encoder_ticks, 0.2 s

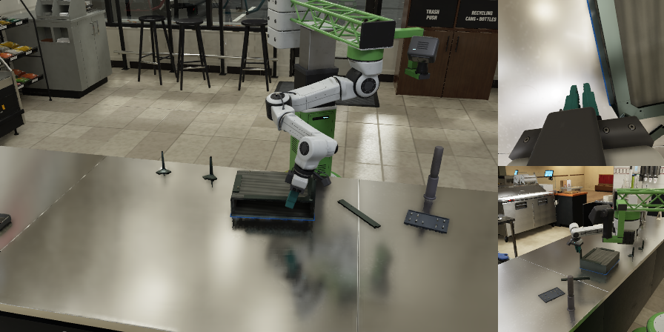R joints 94 82 -99 107 66 -95 133, 657 -443 109, -12 -26 -96, -88 47 -2, 11. Torso joints 369. Base. Camera 1940 -1019 965, -85 28 -45, 32 95 -1
3119,2976,923,3266,2800,973,3556,11,369,0,0,2048

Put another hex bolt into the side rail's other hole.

3071,2962,928,3278,2799,978,3530,11,369,0,0,2048
